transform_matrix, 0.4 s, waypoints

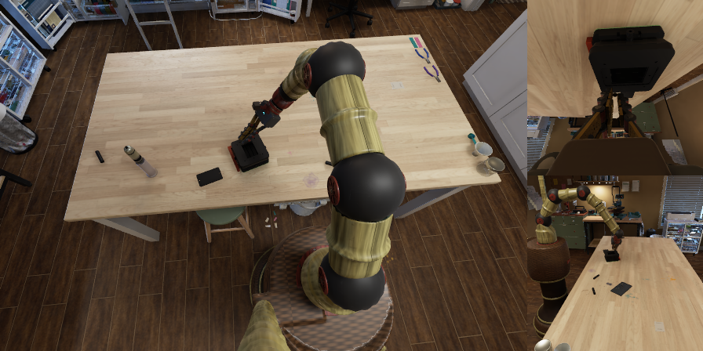R 605 212 118, -22 65 -72, -95 -32 0, 8. Base. Camera 40 187 965, 41 -4 -91, -9 -100 0
matrix: 0.232 -0.949 -0.216 0.605 -0.686 -0.317 0.655 0.212 -0.690 -0.004 -0.724 0.118; gripper: 0.008
base: 0.000 0.000 0.000

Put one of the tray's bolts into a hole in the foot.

matrix: 0.300 -0.947 -0.114 0.569 -0.881 -0.321 0.347 0.220 -0.365 -0.004 -0.931 0.122; gripper: 0.006
